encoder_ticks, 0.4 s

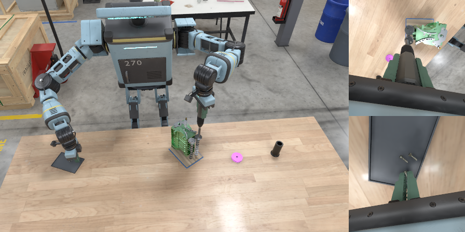R joints 70 53 -75 81 -109 72 114, 489 -385 15, 0 1 -100, -100 -7 0, 4. L joints 119 40 -88 82 -82 101 -27, 543 262 371, 0 0 -100, -94 -35 0, 31. Torso joints 475. Base. Camera 1338 77 1191, -69 6 -72, 9 100 0
2845,2646,1198,2968,802,2868,3346,4,3404,2507,1052,2984,1115,3202,1742,31,475,0,0,2048

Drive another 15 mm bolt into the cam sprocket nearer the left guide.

2845,2645,1197,2966,802,2867,3345,0,3405,2509,1053,2990,1115,3201,1747,0,475,0,0,2048
